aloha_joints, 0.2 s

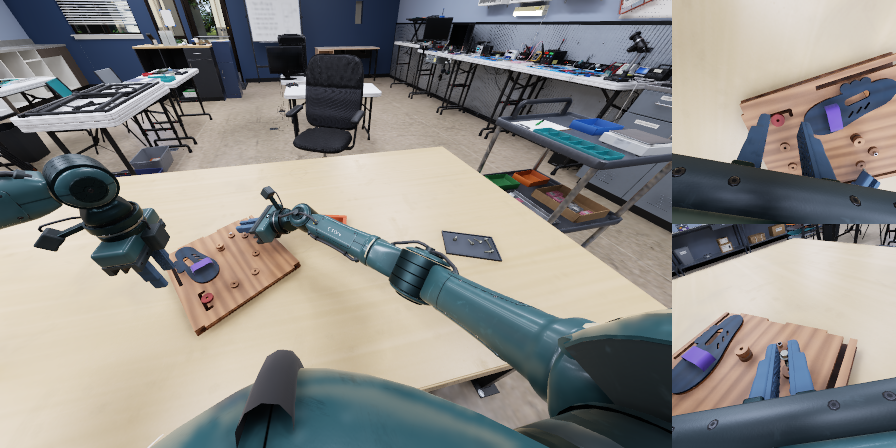R joints 55 -1 -59 47 -80 29 -62, 634 145 62, 41 85 -34, 91 -42 3, 11. L joints 100 57 -103 108 94 -84 140, 442 261 132, 0 0 -100, 100 -1 0, 32. Torso joints 324. Base. Head -12 42. Camera 111 -18 499, 73 -16 -67, -21 -98 0
[1.748, 0.992, -1.790, 1.881, 1.642, -1.472, 2.440, 0.29, 0.960, -0.010, -1.022, 0.816, -1.401, 0.509, -1.088, 0.10, 0.324, 0.000, 0.000, 0.000, -0.211, 0.729]

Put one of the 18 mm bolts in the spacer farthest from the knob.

[1.748, 0.992, -1.790, 1.881, 1.642, -1.472, 2.440, 0.29, 0.957, -0.014, -1.015, 0.807, -1.396, 0.511, -1.107, 0.00, 0.324, 0.000, 0.000, 0.000, -0.211, 0.729]
